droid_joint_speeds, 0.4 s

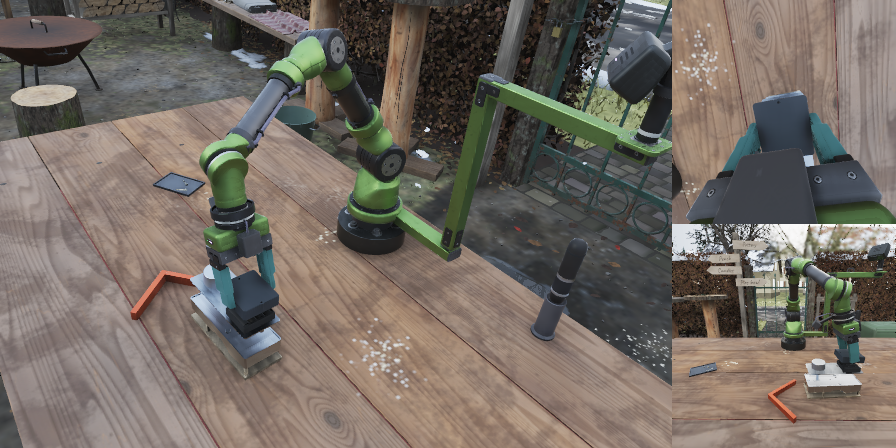R joints 8 30 30 89 -19 71 -94, 438 171 155, -2 27 -96, 100 6 0, 69. Camera 760 763 756, -53 -63 -56, -79 60 7

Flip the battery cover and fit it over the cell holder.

[0.06, 0.03, 0.03, 0.04, 0.09, -0.08, -0.05, 0.38]
